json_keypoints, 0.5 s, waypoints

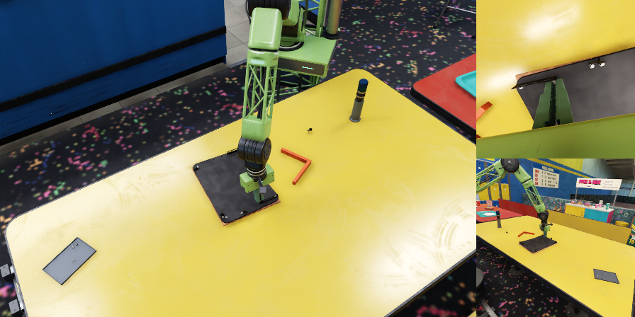R 914 139 780, 10 11 -99, 73 -69 0, 5. Base. Camera 1764 398 1971, -63 -25 -73, -34 94 -3
{"arm": {"points": [901.5, 126.2, 898.7, 904.6, 147.9, 780.0, 922.5, 131.0, 780.0]}, "base": [0.0, 0.0, 0.000]}

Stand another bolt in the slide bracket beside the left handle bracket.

{"arm": {"points": [900.0, 126.9, 897.9, 904.7, 147.2, 779.3, 919.5, 133.1, 779.2]}}
